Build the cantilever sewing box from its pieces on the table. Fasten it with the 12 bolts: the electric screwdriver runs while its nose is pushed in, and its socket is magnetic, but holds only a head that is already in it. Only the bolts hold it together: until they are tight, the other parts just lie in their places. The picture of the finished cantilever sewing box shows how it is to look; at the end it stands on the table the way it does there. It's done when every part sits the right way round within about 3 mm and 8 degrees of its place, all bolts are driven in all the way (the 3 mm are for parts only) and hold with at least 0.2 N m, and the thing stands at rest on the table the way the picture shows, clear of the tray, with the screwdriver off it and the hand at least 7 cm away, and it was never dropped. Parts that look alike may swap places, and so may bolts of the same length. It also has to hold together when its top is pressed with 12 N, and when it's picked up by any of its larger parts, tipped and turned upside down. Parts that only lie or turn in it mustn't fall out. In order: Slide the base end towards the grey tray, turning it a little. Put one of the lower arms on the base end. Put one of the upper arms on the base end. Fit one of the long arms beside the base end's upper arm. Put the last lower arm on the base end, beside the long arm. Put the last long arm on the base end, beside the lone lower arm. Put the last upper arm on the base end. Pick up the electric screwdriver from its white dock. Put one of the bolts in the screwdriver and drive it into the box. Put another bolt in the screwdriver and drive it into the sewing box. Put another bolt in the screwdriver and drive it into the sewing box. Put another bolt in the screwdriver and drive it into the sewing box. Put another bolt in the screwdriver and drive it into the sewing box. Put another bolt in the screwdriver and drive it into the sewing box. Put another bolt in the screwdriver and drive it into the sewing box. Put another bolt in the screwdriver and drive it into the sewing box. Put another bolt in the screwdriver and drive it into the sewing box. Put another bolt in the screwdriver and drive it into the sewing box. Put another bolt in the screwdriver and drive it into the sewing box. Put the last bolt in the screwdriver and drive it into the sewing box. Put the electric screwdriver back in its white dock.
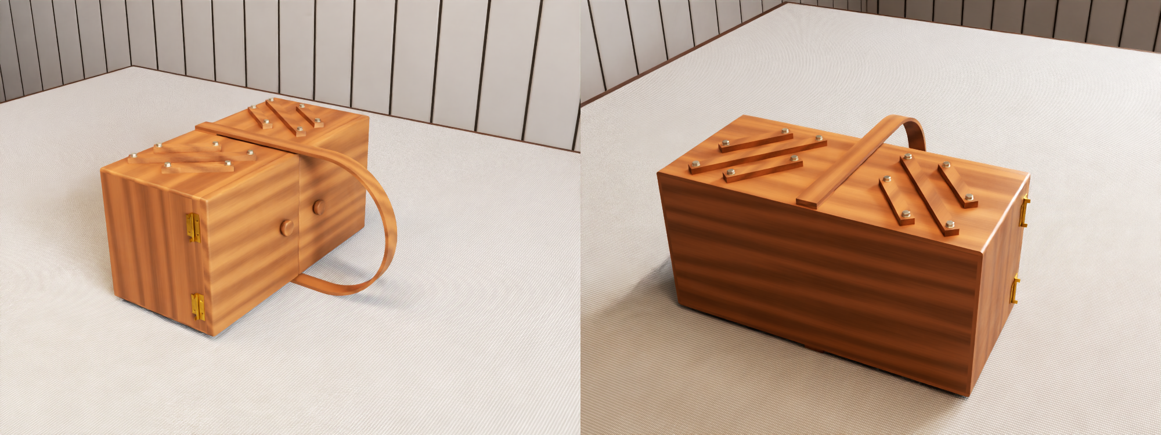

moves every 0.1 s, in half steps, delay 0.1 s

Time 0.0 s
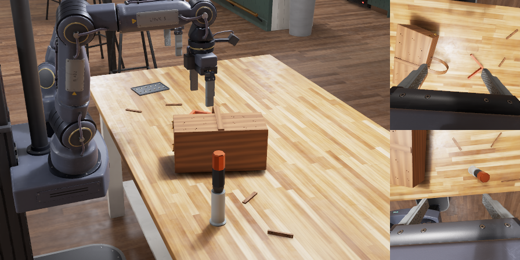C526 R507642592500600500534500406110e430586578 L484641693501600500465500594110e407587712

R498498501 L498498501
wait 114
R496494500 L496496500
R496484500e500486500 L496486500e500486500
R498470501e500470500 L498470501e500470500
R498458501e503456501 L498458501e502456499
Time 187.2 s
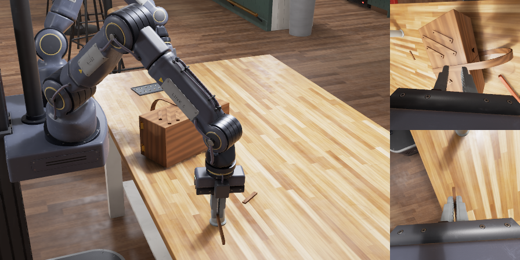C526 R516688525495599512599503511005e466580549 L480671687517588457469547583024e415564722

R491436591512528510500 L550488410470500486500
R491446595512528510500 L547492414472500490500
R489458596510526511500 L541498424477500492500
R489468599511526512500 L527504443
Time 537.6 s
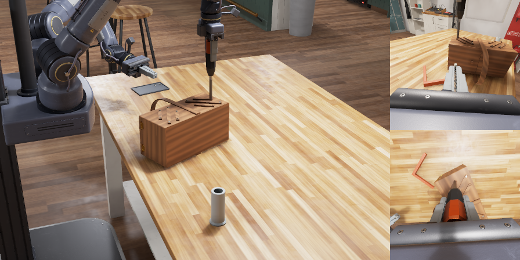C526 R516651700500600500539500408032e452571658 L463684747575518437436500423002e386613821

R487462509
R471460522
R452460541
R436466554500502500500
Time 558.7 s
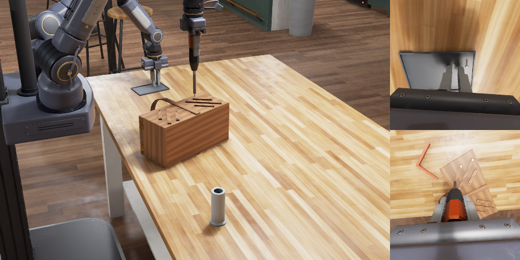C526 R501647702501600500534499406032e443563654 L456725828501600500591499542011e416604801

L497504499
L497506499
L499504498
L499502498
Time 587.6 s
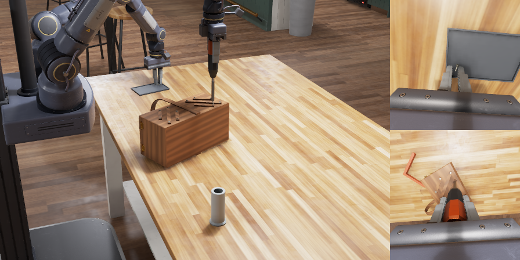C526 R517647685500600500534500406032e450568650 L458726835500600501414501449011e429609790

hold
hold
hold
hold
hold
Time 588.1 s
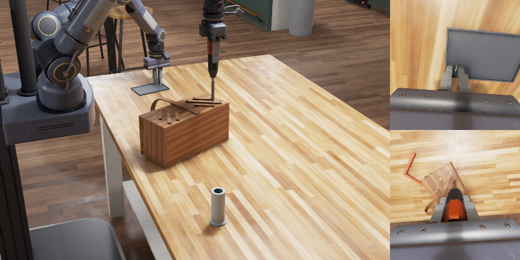C526 R517647685500600500534500406032e450568650 L458726835500600501414501449011e429610790

hold
hold
L497500499500500500489
R496496497
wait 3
L500500500
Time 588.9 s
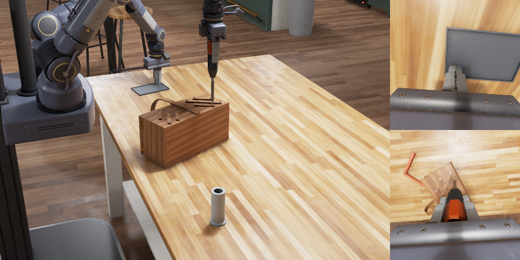C526 R517647685500600500534500406032e450568650 L458726835500600501414501449002e429610790

R497498499
hold
R497500499
R497502499
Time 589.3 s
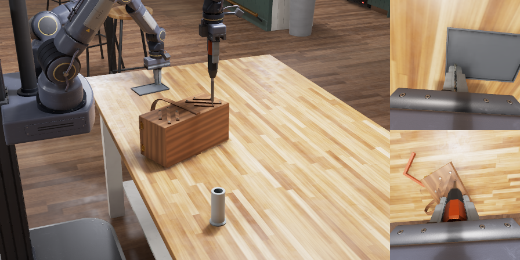C526 R517647685500600500534500406032e450568650 L458726835500600501414501449002e429610790

R499502498
R499500498
R497500499
R497500499
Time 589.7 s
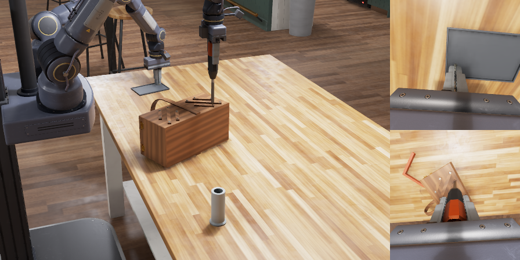C526 R517648685500600500534500406032e450568650 L458726835500600501414501449002e429610790

R497500499
R497502499
hold
hold
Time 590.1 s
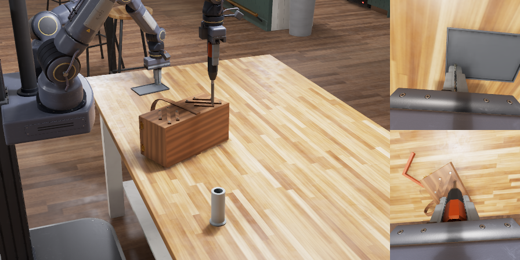C526 R517649685500600500534500406032e450568650 L458726835500600501414501449002e429610790

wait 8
R497498499 L498492496
R499502498 L499480494499500498500
R498504496 L502466478491498491500
R498506496 L504458452480492479500
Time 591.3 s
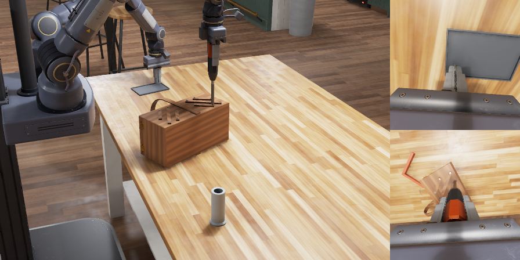C526 R517650685500600500534500406032e450568650 L458723834502600500414502449002e428608789

R499508498 L506454429473490469500
R497508499 L506452413468490465500
L508450403465488464500
L508450399463488465500e431464536
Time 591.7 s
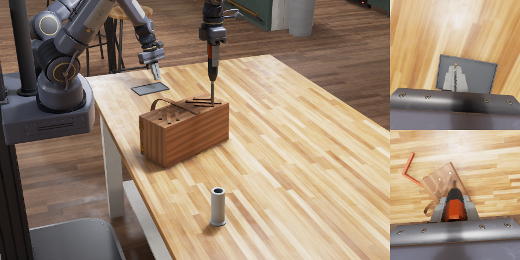C526 R517650685500600500534500406032e450568650 L459714818525595481420509441002e416595795

L508452394462490466500
R499508498 L508458394465492469500
L508460394465492469500
R498508496 L507460397464492469500
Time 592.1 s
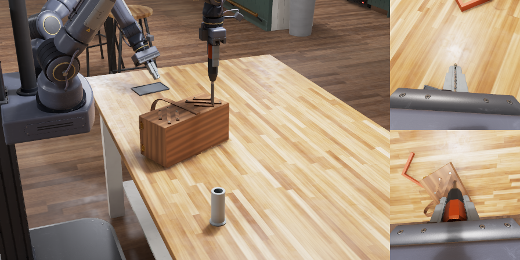C526 R517651685500600500534500406032e451568650 L461704795549578460427512433002e401589803

L505456398462494470500
L505456398461494469500
R497508499 L504456396461494469500
R499510498 L501456402461496469500
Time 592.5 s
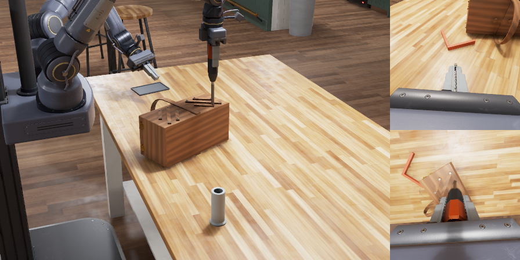C526 R517651685500600500534500406032e451568650 L463696772566551445433507426002e390595813

L500454405462496470500
R498508496 L501456411466496475500
L499464426477498483500
R496510497 L497474447489500492500
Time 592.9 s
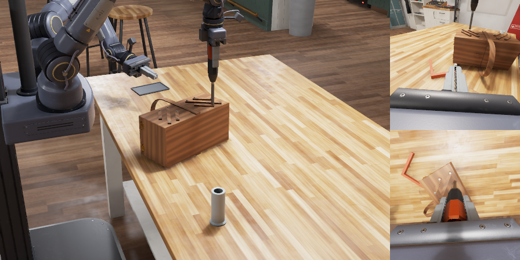C526 R517651685500600500534500406032e451568650 L463686752575521437436501423002e386610820

L497484468
L499492485
hold
hold
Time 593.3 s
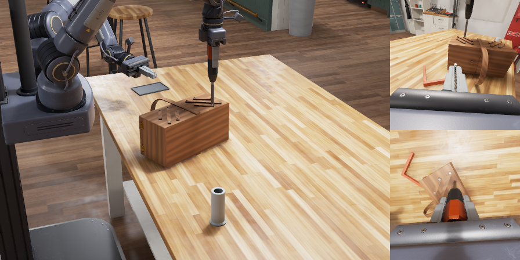C526 R517651685500600500534500406032e451568650 L463684746575518437436500423002e386613821

L497498499
hold
hold
hold
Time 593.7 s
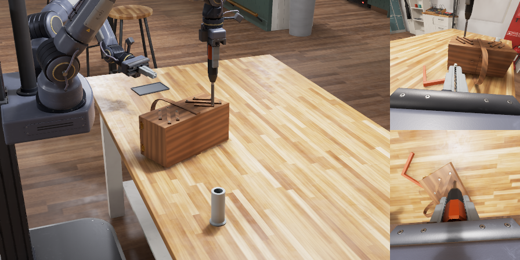C526 R517651685500600500534500406032e451568650 L463683747575518437436500423002e386613821

hold
hold
hold
hold
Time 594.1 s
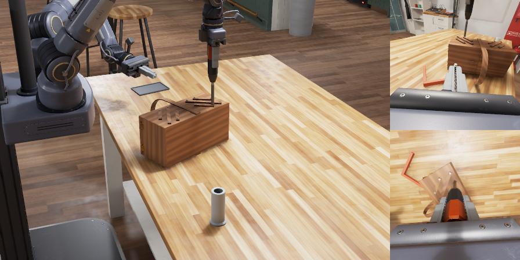C526 R517651685500600500534500406032e451568650 L463684747575518437436500423002e386613821

hold
hold
hold
hold
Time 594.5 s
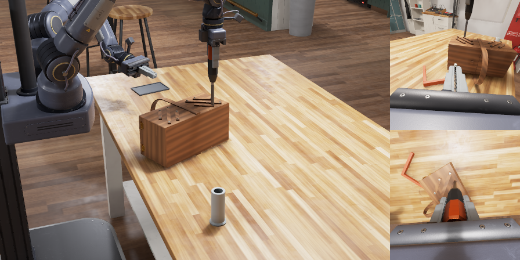C526 R517651685500600500534500406032e451568650 L463684747575518437436500423002e386613821

hold
hold
hold
hold
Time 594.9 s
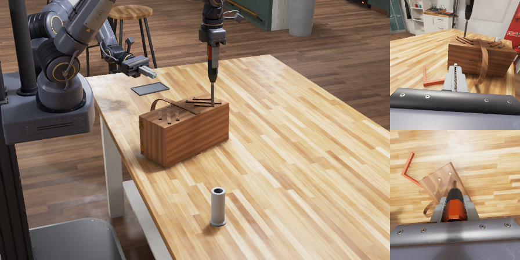C526 R517651685500600500534500406032e451568650 L463684747575518437436500423002e386613821

hold
hold
hold
hold
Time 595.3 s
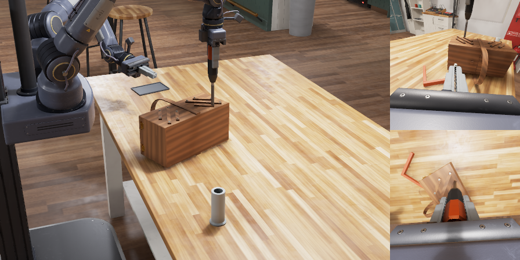C526 R517652685500600500534500406032e451568650 L463684747575518437436500423002e386613821

hold
hold
hold
hold
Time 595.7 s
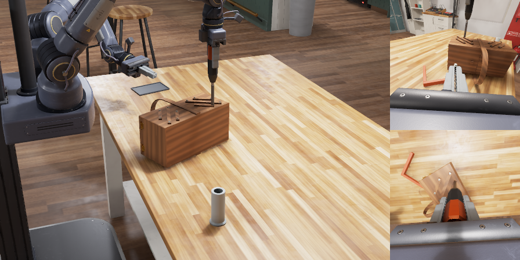C526 R517652685500600500534500406032e451568650 L463683747575518437436500423002e386613821

hold
hold
hold
hold
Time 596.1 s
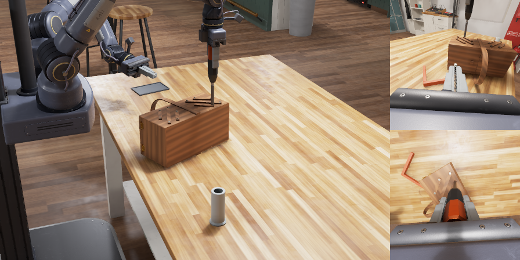C526 R517652685500600500534500406032e451568650 L463684747575518437436500423002e386613821

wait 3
R498502496
R499498498
R497498499500496500500
R497500499500492500500
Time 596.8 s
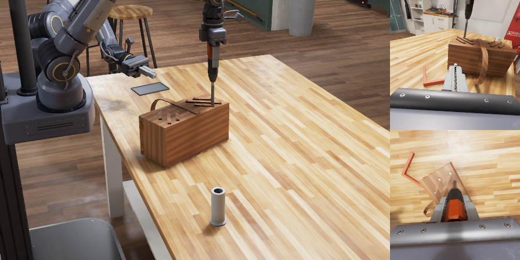C526 R517651685500600500534500406032e451568650 L463684747575518437436500423002e386613821

R497498499500492500500
R497494499
R497486499500498500500
R496472500
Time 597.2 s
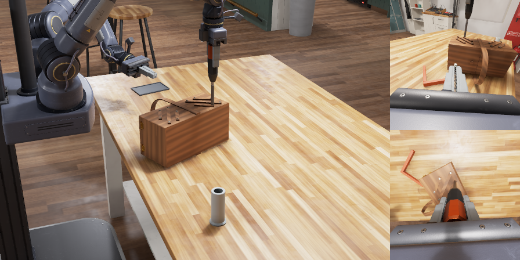C526 R517651685500600500539500408032e451568650 L463684747575518437436500423002e386613821

R486462512
R468460533
R452462555500502500500
R437464569
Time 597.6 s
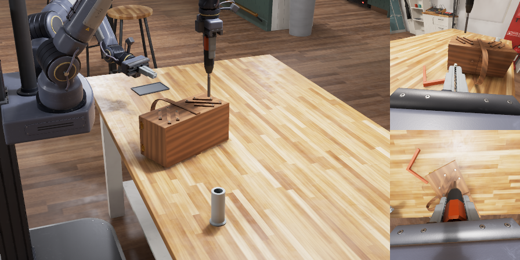C526 R513643690500600500539500408032e448566650 L463683746575518437436500423002e386613821

R431472575500502500500
R431478575
R428482578502502499500
R427484577
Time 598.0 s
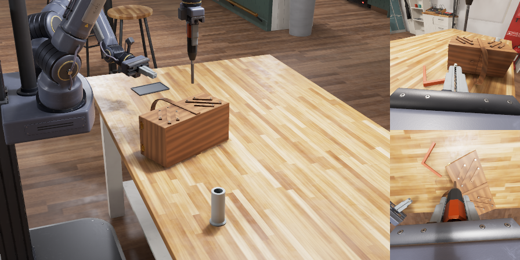C526 R498638707500600500537500407032e442562655 L463683747575518437436500423002e386613821

R427484579501502502500
R427488579
R426490582500502500500
R426494582
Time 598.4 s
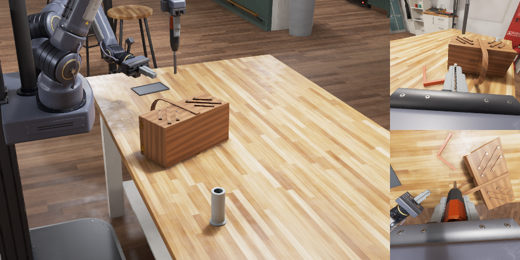C526 R482636725500600500536500407032e437560662 L463684747575518437436500423002e386613821

R428498578500502500500
R440504566
R452506550
R472504528
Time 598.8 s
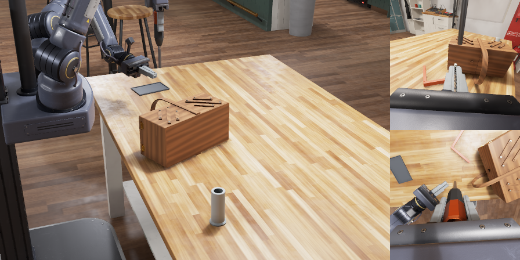C526 R467637742500600499535499406032e433561672 L463684747575518437436500423002e386613821

R483504516
R489504510
R490504507
R489504506
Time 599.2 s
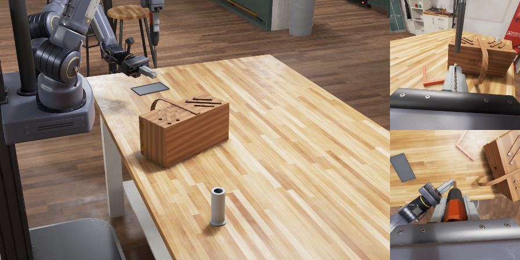C526 R464638746500600500535500406032e433562676 L463684747575518437436500423002e386613821

R491502505
R496498500502502499500
hold
hold
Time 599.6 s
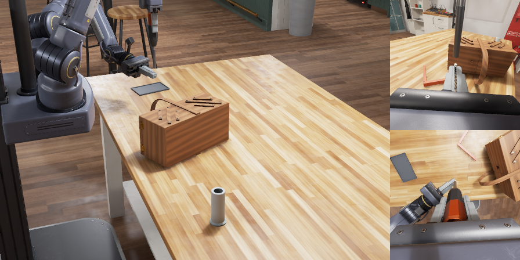C526 R463639747501600500534500406032e432562677 L463684747575518437436500423002e386613821

hold
hold
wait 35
L499492498
L502484499
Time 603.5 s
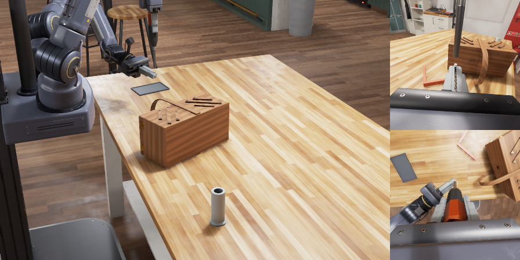C526 R463639747501600500534500406032e432562676 L463684747575518437436500423002e386613821

L499482498
L496484497
L497486499
L499490498
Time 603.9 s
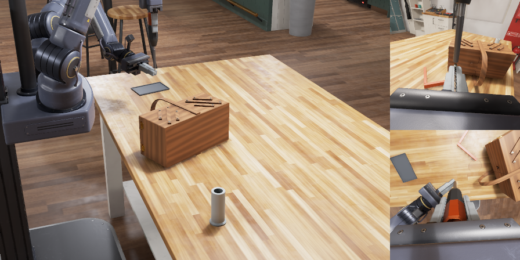C526 R463639747501600500534500406032e432562676 L463680747575518437436500423002e385609820

L500492496
hold
L498494496
L499496498499500498500
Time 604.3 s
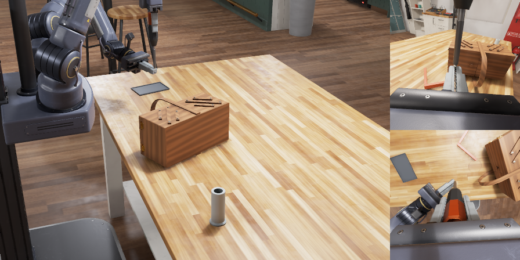C526 R463639747501600500534500406032e432562677 L463679747575518437436500423002e385608820

L499496498
hold
hold
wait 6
R498500496500494500500
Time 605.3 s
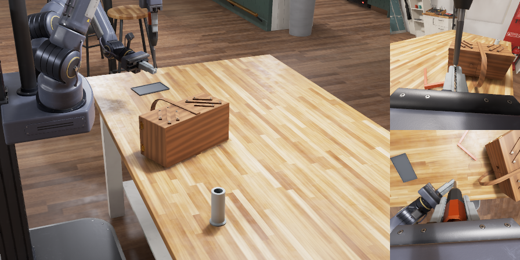C526 R463639747501600500534500406032e432562676 L463679747575518437436500423002e385608820

R496500497500482500500
R496500497500470500500
R498498496500466500500
R498498496500466500500
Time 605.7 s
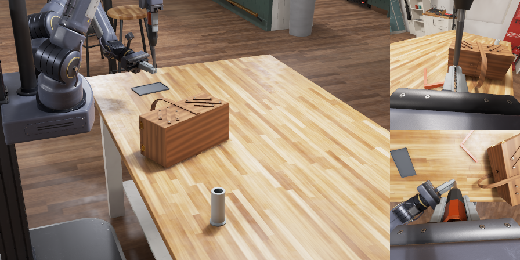C526 R463639747501600500546500411032e433562676 L463679747575517437436500423002e385608820

R498498496500466500500
R499498498498464501500
R499498498498464501500
R498500496500464500500
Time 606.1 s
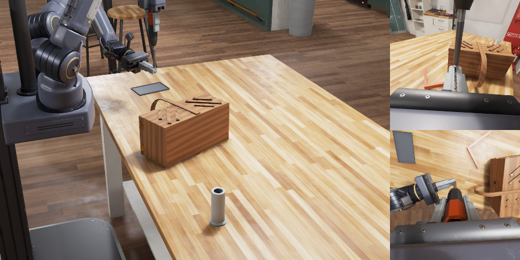C526 R463639747500600500568500426032e434563675 L463679747575517437436500423002e385608820

R497498495500466500500
R498498496500466500500
R498498496500466500500
R499498498500464500500
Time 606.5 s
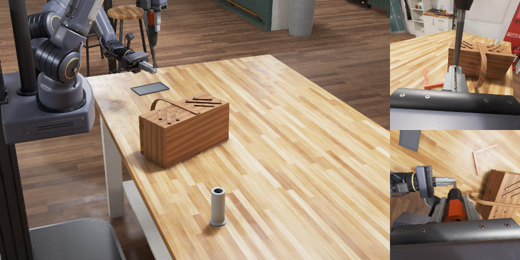C526 R462639747501600500585500447032e436563674 L463679747575517437436500423002e385608820

R498498496498464501500
R498498496500474500500
R498496496500496500500
R498498496500512500500
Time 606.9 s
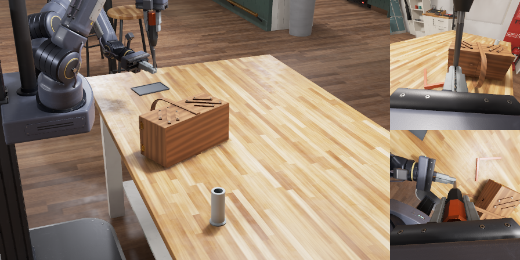C526 R462639747500600501595500470032e438564674 L463679747575517437436500423001e385608820

hold
hold
R498498496
hold
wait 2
